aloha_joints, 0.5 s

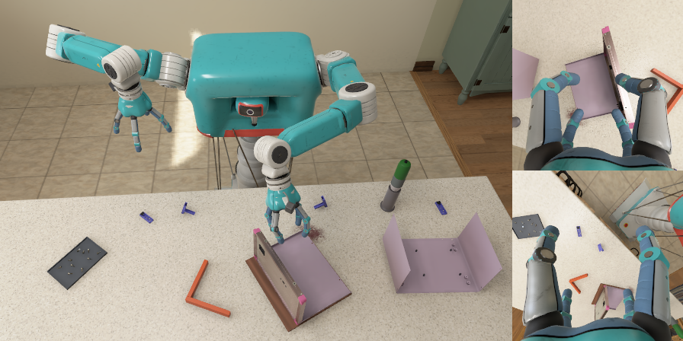R joints 140 91 -102 118 128 -98 -38, 335 -317 327, 0 1 -100, 0 100 1, 126, tips 0 -73 123, 72 0 123, 0 72 123, -72 0 123. L joints 112 28 -86 66 -98 85 27, 621 74 235, 46 20 -87, 76 -59 27, 69, tips 0 41 123, 41 0 123, 0 -41 123, -41 0 123. Torso joints 332. Base. Camera 1151 -21 1088, -65 2 -76, 3 100 -1
[1.960, 0.486, -1.502, 1.150, -1.703, 1.492, 0.476, 0.55, 0.000, 0.041, 0.123, 0.041, 0.000, 0.123, 0.000, -0.041, 0.123, -0.041, 0.000, 0.123, 2.444, 1.589, -1.789, 2.054, 2.238, -1.715, -0.661, 1.00, 0.000, -0.073, 0.123, 0.072, 0.000, 0.123, 0.000, 0.072, 0.123, -0.072, 0.000, 0.123, 0.332, 0.000, 0.000, 0.000]

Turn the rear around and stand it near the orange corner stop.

[1.941, 0.184, -1.542, 0.636, -1.770, 1.432, 0.561, 0.55, 0.000, 0.042, 0.123, 0.042, 0.000, 0.123, 0.000, -0.042, 0.124, -0.042, 0.000, 0.123, 2.445, 1.588, -1.788, 2.053, 2.240, -1.715, -0.660, 1.00, 0.000, -0.073, 0.123, 0.072, 0.000, 0.123, 0.000, 0.072, 0.123, -0.072, 0.000, 0.123, 0.332, 0.000, 0.000, 0.000]
